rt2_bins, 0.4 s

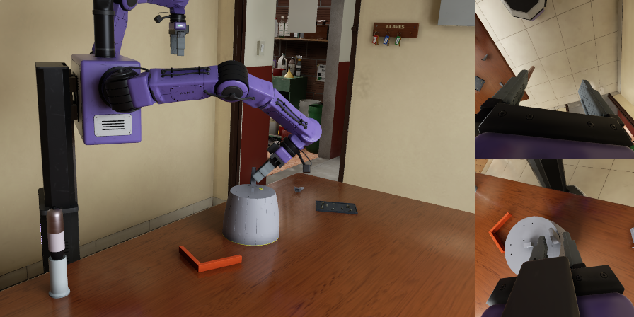R 483 -251 172, -66 24 -71, 46 88 -13, 32. L 405 427 522, 0 0 -100, 0 100 0, 94. Base. Camera -165 -1579 619, 38 89 -26, 92 -39 4

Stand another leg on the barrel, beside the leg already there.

0 140 124 166 129 124 142 167 128 128 128 128 128 128 0 128 128 128
